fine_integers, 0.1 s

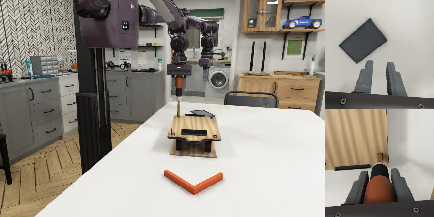R 421 -37 209, 1 -2 -100, -96 -27 0, 34. L 467 291 226, -1 0 -100, -1 -100 0, 20. Base. Camera 778 -1045 395, -39 89 -25, 92 40 1
42078,-3748,20874,25005,-18875,245,3448,46697,29108,22623,31380,-85,-118,1968,0,0,0

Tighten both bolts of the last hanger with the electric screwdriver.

41954,-3767,21197,24999,-18921,136,45,46686,29109,22677,31380,-85,-105,1968,5,7,-2
